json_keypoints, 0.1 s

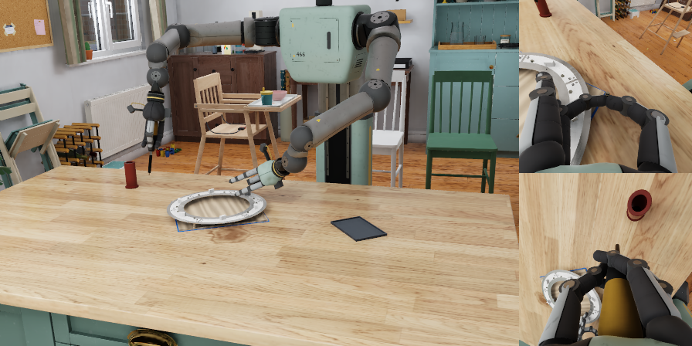R 622 -382 164, 28 1 -96, -82 -51 -25, 21, tips 0 -2 143, 23 -7 141, 0 37 147, -23 -10 140. L 517 -26 51, -30 -82 -49, -94 35 0, 0, tips 0 9 128, 23 -84 143, 0 -5 130, -23 -78 145. Base. Camera 2033 995 622, -80 -53 -28, -54 84 -4
{"right": {"points": [588.4, -382.7, 278.9, 639.4, -371.2, 168.9, 605.5, -392.0, 158.7], "thumb": [0.0, -2.0, 143.4], "index": [23.0, -7.4, 140.9], "middle": [0.0, 36.8, 147.2], "ring": [-23.0, -10.1, 139.9]}, "left": {"points": [553.7, 72.2, 109.0, 507.8, -22.5, 50.6, 526.5, -29.5, 50.5], "thumb": [0.0, 9.0, 128.3], "index": [23.0, -83.9, 143.2], "middle": [0.0, -4.7, 130.4], "ring": [-23.0, -78.3, 144.8]}, "base": [0.0, 0.0, 0.000]}

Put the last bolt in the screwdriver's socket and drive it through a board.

{"right": {"points": [588.4, -381.2, 280.2, 633.0, -373.7, 168.3, 611.5, -387.0, 161.9], "thumb": [0.0, 15.2, 133.2], "index": [23.0, -7.8, 140.5], "middle": [0.0, 7.7, 139.2], "ring": [-23.0, -10.3, 139.7]}, "left": {"points": [554.0, 73.5, 108.8, 507.9, -21.2, 50.4, 527.1, -28.3, 50.3], "thumb": [0.0, 5.4, 126.1], "index": [23.0, -88.6, 139.9], "middle": [0.0, 1.1, 127.2], "ring": [-23.0, -77.9, 145.0]}, "base": [0.0, -0.1, 0.052]}
